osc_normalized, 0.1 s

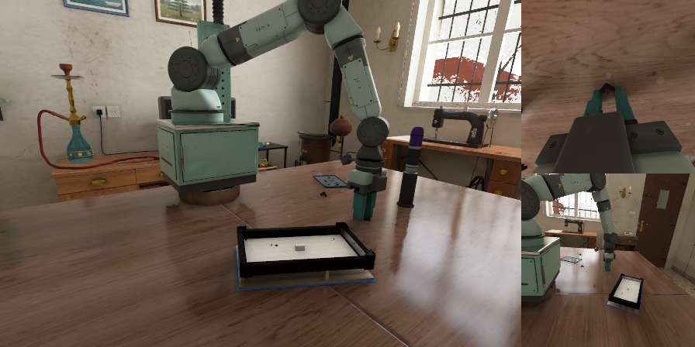R 375 284 12, 0 0 -100, 1 -100 0, 27. Camera 793 -322 307, -81 53 -27, 54 84 2

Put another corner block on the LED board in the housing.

[0.000, 0.000, 0.000, 0.000, 0.000, 0.000, 0.52]
